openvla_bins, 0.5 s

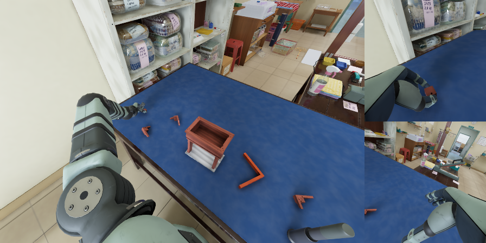R 687 266 242, -39 34 86, 64 -57 52, 81, tips 13 -10 103, 18 89 104, 3 89 105, -11 90 102. L -245 -75 946, 51 23 83, 55 65 -53, 8, tips 12 -25 104, 13 -54 105, 6 -37 55, -9 -35 49. Base. Head 39 48. Camera 1442, 0 -67 -74

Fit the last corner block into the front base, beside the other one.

128 128 128 128 128 128 255 128 128 128 128 128 128 128 128 128 128 128 128 128 134 134 130 136 107 0 129 119 125 130 136 126 128 128 127 128 129 128 128 128 128 128 128
